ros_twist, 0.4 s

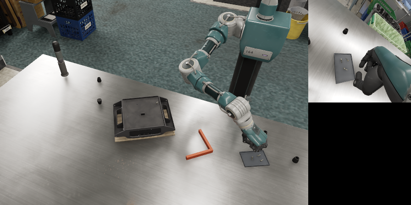R 575 100 99, -1 0 -100, 12 99 0, 4, tips 18 33 106, 18 61 107, 6 43 74, -10 40 66, -21 39 59. Base. Camera 1332 -39 1010, -65 -27 -71, -39 92 1

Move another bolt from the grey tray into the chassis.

twist: {linear: {x: 0.014, y: 0.052, z: -0.143}, angular: {x: 0.00, y: 0.00, z: 0.31}}
gripper: {position: 0.004}
thumb: {thumb_x: 0.000, thumb_y: 0.000, thumb_z: 0.000}
index: {index_x: 0.000, index_y: 0.000, index_z: 0.000}
middle: {middle_x: 0.000, middle_y: 0.000, middle_z: 0.000}
ring: {ring_x: 0.000, ring_y: 0.000, ring_z: 0.000}
little: {little_x: 0.000, little_y: 0.000, little_z: 0.000}
cmd_vel: {linear: {x: 0.000, y: 0.000}, angular: {z: 0.000}}
